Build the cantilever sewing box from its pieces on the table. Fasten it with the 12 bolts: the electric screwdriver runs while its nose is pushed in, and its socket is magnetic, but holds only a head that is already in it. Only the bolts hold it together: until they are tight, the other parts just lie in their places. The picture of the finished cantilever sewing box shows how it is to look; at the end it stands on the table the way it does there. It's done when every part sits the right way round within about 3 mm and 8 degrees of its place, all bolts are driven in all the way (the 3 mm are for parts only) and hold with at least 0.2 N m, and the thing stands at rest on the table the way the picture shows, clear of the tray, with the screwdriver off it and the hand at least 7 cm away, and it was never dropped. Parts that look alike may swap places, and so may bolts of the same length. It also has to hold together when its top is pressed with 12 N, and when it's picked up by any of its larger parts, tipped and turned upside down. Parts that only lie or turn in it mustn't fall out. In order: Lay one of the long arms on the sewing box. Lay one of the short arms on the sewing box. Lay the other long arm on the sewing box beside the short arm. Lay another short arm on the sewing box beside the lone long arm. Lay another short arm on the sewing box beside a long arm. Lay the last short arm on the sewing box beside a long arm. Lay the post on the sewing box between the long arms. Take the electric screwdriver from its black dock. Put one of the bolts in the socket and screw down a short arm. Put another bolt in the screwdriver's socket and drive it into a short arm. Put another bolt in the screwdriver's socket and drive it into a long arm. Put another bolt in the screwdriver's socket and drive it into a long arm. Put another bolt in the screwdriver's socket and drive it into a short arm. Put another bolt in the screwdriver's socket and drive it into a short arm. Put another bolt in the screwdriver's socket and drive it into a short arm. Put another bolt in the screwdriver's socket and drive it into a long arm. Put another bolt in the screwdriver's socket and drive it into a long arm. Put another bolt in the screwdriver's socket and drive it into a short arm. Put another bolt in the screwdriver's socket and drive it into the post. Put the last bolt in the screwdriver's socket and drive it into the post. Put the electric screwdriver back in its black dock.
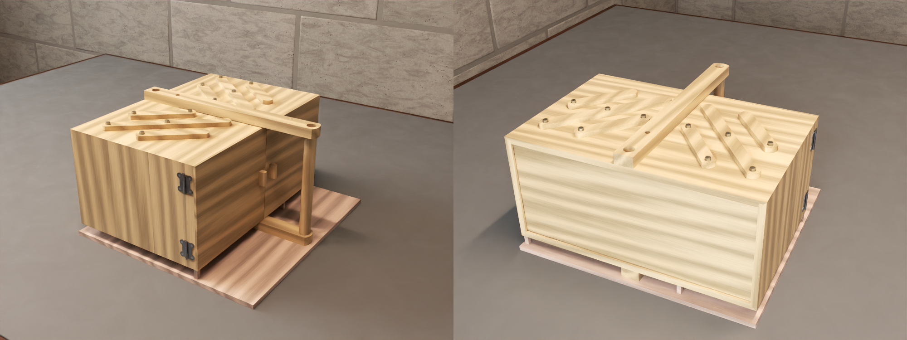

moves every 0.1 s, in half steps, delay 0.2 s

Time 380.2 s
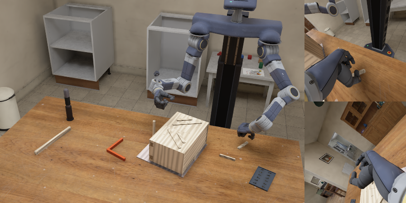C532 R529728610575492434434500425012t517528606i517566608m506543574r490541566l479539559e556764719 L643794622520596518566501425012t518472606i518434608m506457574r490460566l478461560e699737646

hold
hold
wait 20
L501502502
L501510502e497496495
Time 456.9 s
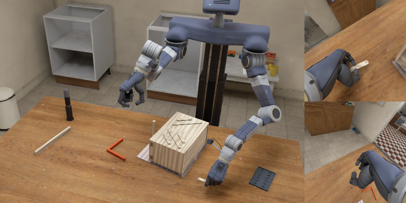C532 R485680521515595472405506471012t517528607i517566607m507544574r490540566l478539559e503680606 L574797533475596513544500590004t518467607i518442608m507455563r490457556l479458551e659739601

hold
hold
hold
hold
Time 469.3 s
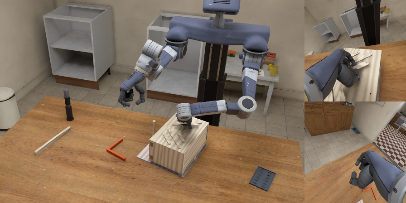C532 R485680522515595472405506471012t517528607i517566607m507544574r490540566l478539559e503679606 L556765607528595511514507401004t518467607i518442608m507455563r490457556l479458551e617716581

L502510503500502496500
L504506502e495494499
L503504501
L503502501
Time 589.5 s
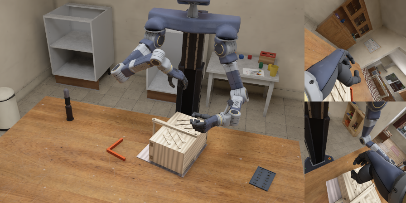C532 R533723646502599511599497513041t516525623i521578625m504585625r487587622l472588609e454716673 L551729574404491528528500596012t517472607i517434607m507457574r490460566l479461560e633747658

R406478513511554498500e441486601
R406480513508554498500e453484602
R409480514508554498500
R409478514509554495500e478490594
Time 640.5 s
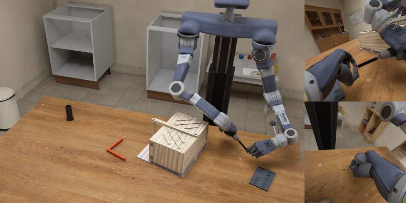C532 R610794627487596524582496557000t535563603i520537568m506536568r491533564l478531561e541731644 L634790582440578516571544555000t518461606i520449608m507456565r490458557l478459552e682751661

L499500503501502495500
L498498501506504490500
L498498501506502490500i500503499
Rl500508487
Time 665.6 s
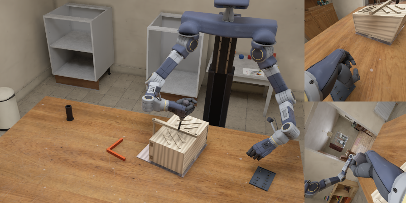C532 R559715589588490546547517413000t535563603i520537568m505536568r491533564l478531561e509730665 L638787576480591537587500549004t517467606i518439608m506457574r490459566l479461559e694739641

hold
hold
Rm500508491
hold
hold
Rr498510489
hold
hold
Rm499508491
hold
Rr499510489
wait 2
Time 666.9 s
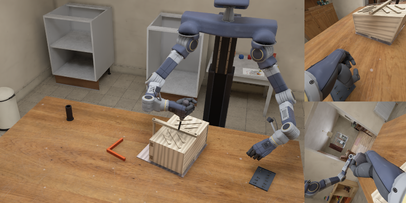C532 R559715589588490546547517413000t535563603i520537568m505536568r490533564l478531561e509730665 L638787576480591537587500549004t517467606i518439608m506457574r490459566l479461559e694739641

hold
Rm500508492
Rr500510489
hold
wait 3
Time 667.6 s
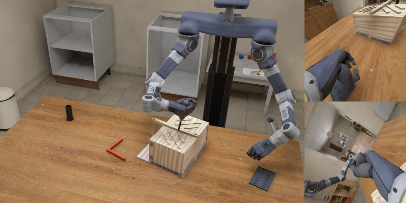C532 R559715589588490546547517413000t535563603i520537568m505536568r491533564l478531561e509730665 L638787576480591537587500549004t517467606i518439608m506457574r490459566l479461559e694739641

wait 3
R502500503r499510489
R501504502
R503508501501498502500l500511486
R503510501
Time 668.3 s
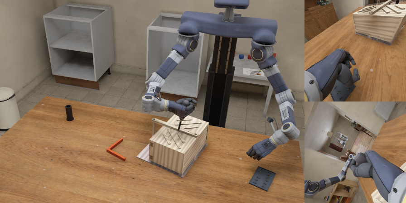C532 R559715589588490546547517413000t535563603i520537568m505536568r491533564l478531561e509730665 L638787576480591537587500549004t517467606i518439608m506457574r490459566l479461559e694739641

R503508501501500502500m501508491
R501506502
R499504503
R499502503m500508491
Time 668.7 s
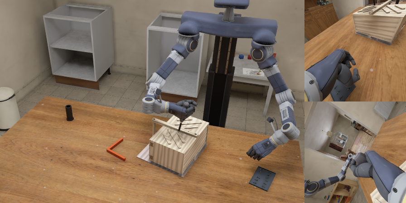C532 R559718588588490546547518414000t535563603i520537568m506536568r491533564l478531561e510730664 L638787576480591537587500549004t517467606i518439608m506457574r490459566l479461559e694739641

R502502503
hold
R501500502
R503500501l499510486
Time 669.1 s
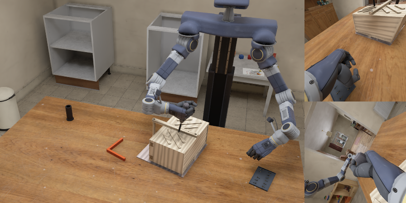C532 R559719588588490546547518414000t535563603i520537568m506536568r491533564l478531561e510730664 L638787576480591537587500549004t517467606i518439608m506457574r490459566l479461559e694739642

R503498501m499508491
R503496501r498510489
R500496507495500499500
R496496516489500497500
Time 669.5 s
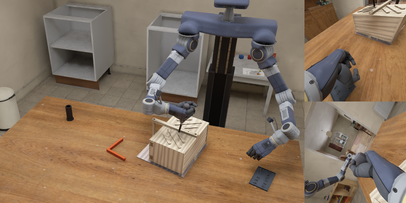C532 R560719588588490546547518414000t535563603i520537568m505536568r491533564l478531561e510730664 L638787576480591537587500549004t517467606i518439608m506457574r490459566l479461559e694739641

R492496526485500497500
R489496529483498494500i502507491
R490496531483498494500m500508491
R490498531481498495500r499510489
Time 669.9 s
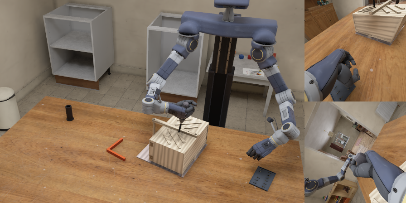C532 R558718591588492547547510413000t535563603i520537568m505536568r490533564l478531561e511733668 L638787576480591537587500549004t517467606i518439608m506457574r490459566l479461559e694739641

R490498531481498495500
R491496528483500494500e500510516
R492494526485500495500i501507491
R492496523486498496500
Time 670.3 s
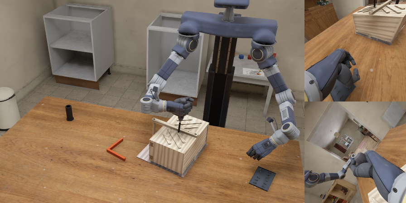C532 R556718598587494548548497412000t535563603i521537568m505536568r490533564l478531561e512736672 L638787576480591537587500549004t517467606i518439608m506457574r490459566l479461559e694740641

R497498515r500510489
R500498507
Ri500508491
hold
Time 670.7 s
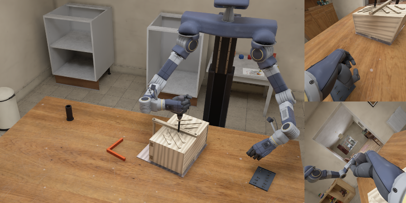C532 R555718601587495549548490413000t535563603i520537568m505536568r491533564l478531561e512738674 L638787576480591537587500549004t517467606i518439608m506457574r490459566l479461559e694740641

hold
hold
hold
hold
Rr499510489
hold
hold
hold
hold
Ri501507491m501508491
hold
hold
hold
Rm500508491
Rr498510489
hold
hold
Rm499508491
hold
hold
Rr499510489
hold
hold
hold
Rr500511489
Rm500508491
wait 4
Rr499510489
Ri502507491
hold
hold
hold
R501498502l500511486
R501500502i501507491
hold
R502502503m500508491
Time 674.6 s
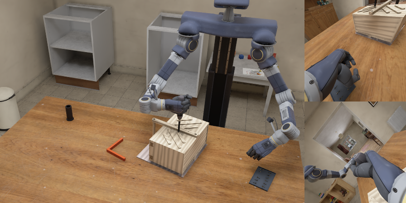C532 R555718601587495549548490413000t535563603i521537568m505536568r491533564l478531561e512738674 L638787576480591537587500549004t517467606i518439608m506457574r490459566l479461559e694740641

R502504503i500508491r498510489
hold
R501500502
R501500502
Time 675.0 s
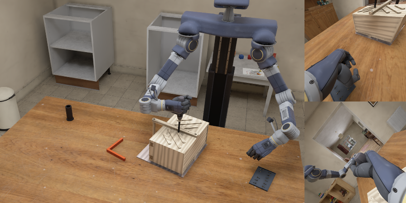C532 R555719601587495549548490413000t535563603i520537568m505536568r490533564l478531561e513738674 L638787576480591537587500549004t517467606i518439608m506457574r490459566l479461559e694740641

R502500503
Rr499510489l499510486
hold
hold
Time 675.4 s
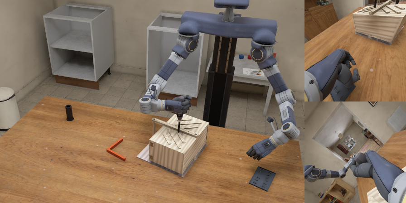C532 R555719602587495549548490413000t535563603i520537568m505536568r490533564l478531561e513738674 L638787576479591537587500549004t517467606i518439608m506457574r490459566l479461559e694740641

hold
hold
hold
hold
hold
Ri501507491
hold
Rr500510489
hold
hold
hold
Rr499510489
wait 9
Rr498510489
hold
hold
hold
hold
hold
hold
Rr499510489
hold
hold
hold
hold
hold
hold
Rr500510489
hold
hold
hold
hold
hold
hold
Rr499510488
hold
Rm500507490
hold
hold
hold
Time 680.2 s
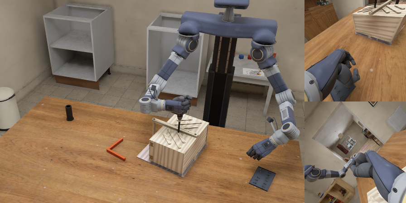C532 R555719602587496549548490413000t535563603i520537568m506536568r491533563l478531561e513738674 L638787576480591537587500549004t517467606i518439608m506457574r490459566l479461559e694740641

Rm500508491r498510489
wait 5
Rr499510489
hold
R499502503
R501504502
R502506503
R502508503 L501500502
R504508502
R504508502m500508492
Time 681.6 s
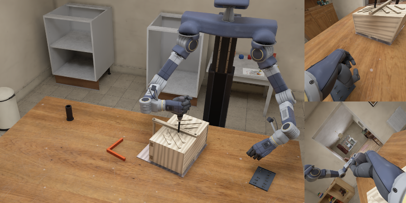C532 R555720602587496549548490413000t535563603i520537568m506536568r491533563l478531561e513738674 L638787576479591537587500549004t517467606i518439608m506457574r490459566l479461559e694740641

Ri501507491
R501506502
Rr499510489
R499506503
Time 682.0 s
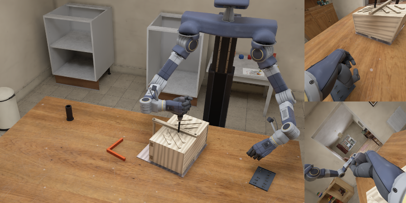C532 R556721602587497549548490413000t535563603i520537568m506536568r491533564l478531561e513738674 L638787576479591537587500549004t517467606i518439608m506457574r490459566l479461559e694740641

hold
hold
R500506500
hold
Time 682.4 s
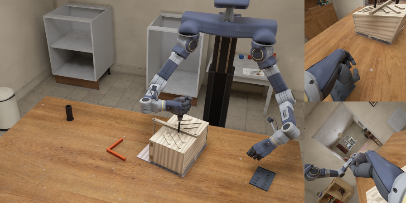C532 R556721602587497549548489413000t535563603i520537568m506536568r491533564l478531561e513738674 L638787576479591537587500549004t517467606i518439608m506457574r490459566l479461559e694740641

R501506502
Rm499508491
hold
R500506500
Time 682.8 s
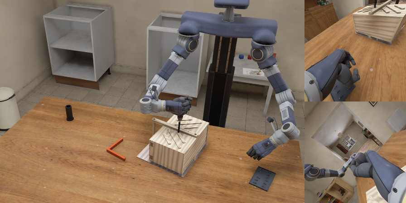C532 R556721602587497549548490413000t535563603i520537568m506536568r491533564l478531561e513738674 L638787576479591537587500549004t517467606i518439608m506457574r490459566l479461559e694740641

R501508502
hold
hold
R500508500
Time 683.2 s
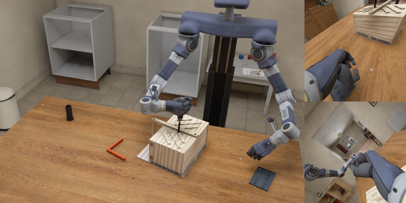C532 R556721602587497549548489413000t535563603i520537568m505536568r491533564l478531561e513738674 L638787576479591537587500549004t517467606i518439608m506457574r490459566l479461559e694740641

hold
Rm500508491
hold
R498508501
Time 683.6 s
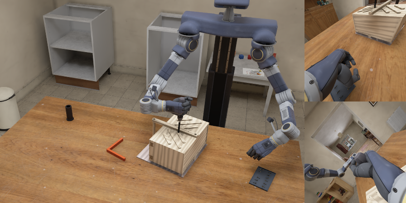C532 R556721602587497549548490413000t535563603i520537568m505536568r491533564l478531561e513738674 L638787576479591537587500549004t517467606i518439608m506457574r490459566l479461559e694740641

R499510503
hold
hold
hold
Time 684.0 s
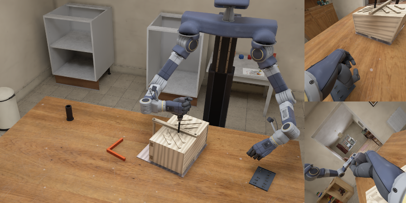C532 R556722602587498549548489413000t535563603i520537568m505536568r491533564l478531561e513738674 L638787576479591537587500549004t517467606i518439608m506457574r490459566l479461559e694740641

R500508500
hold
R500508500
hold
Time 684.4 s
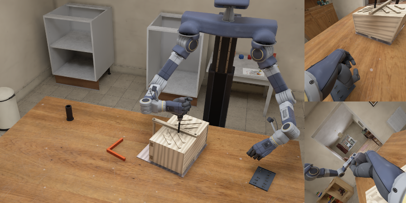C532 R556722602587498549548489413000t535563603i520537568m505536568r491533564l478531561e513738674 L638787576479591537587500549004t517467606i518439608m506457574r490459566l479461559e694740641

hold
hold
hold
hold
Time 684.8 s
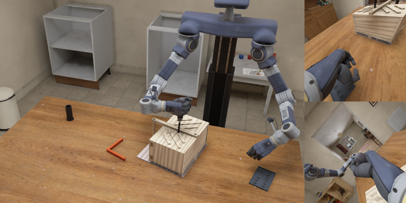C532 R556722602587497549548489413000t535563603i520537568m505536568r491533564l478531561e513738674 L638787576479591537587500549004t517467606i518439608m506457574r490459566l479461559e694740641

hold
hold
Ri501508491
Rm500508491r499511490
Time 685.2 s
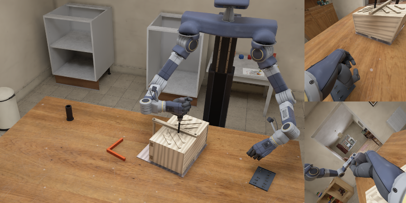C532 R556722602587497549548489413000t535563603i520537568m505536568r491532563l478531561e513738674 L638787576479591537587500549004t517467606i518439608m506457574r490459566l479461559e694740641

hold
hold
hold
hold
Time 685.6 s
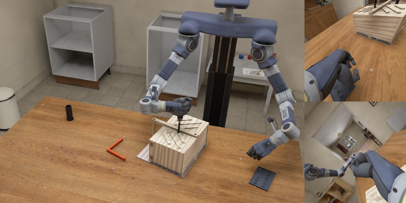C532 R556722602587497549548489413000t535563603i520537568m506536568r491533564l478531561e513738674 L638787576479591537587500549004t517467606i518439608m506457574r490459566l479461559e694740641

hold
hold
Ri500508491
hold
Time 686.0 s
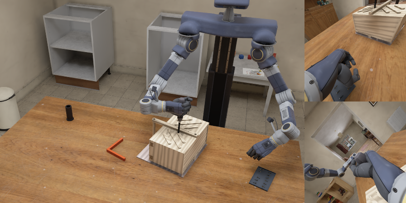C532 R556722602587497549548489413000t535563603i520537568m506536568r491533564l478531561e513738674 L638787576479591537587500549004t517467606i518439608m506457574r490459566l479461559e694740641

Rr499510489
hold
hold
hold
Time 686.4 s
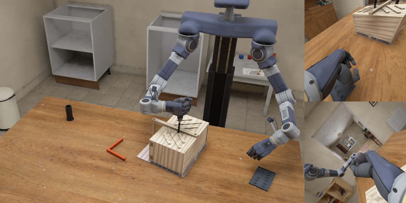C532 R556722602587497549548489413000t535563603i520537568m506536568r491533564l478531561e513738674 L638787576479591537587500549004t517467606i518439608m506457574r490459566l479461559e694740641

hold
hold
hold
hold
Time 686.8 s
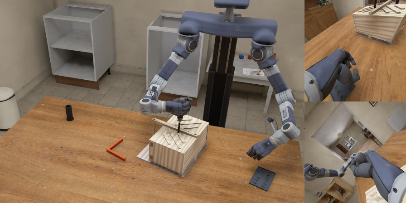C532 R556722602587497549548489413000t535563603i520537568m506536568r491533564l478531561e513738674 L638787576479591537587500549004t517467606i518439608m506457574r490459566l479461559e694740641

Ri501507491
hold
hold
hold
